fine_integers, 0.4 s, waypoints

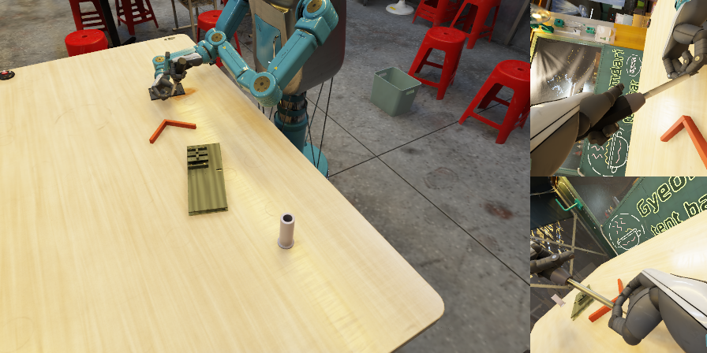R 548 -67 61, -34 92 -20, 94 34 -4, 0, tips 18 39 106, 19 51 108, 6 45 63. L 556 48 170, 58 41 -71, -80 45 -39, 0, tips 67 -95 78, 21 -31 72, 5 -29 62. Base. Camera 839 1181 833, -36 -61 -71, -87 50 1
54758,-6725,6104,-10882,-15024,-8404,0,1750,3885,10581,1919,5101,10765,631,4467,6310,55630,4782,16955,-13323,19412,213,0,6748,-9514,7827,2077,-3109,7188,475,-2939,6180,0,0,0

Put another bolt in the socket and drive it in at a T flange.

54764,-6730,6114,-10873,-15030,-8403,0,1784,4126,10514,2021,4659,10433,624,4469,6300,56316,2991,18586,-11909,19453,1332,0,6474,-9561,7985,2114,-3141,6475,532,-3489,5742,11,1,4
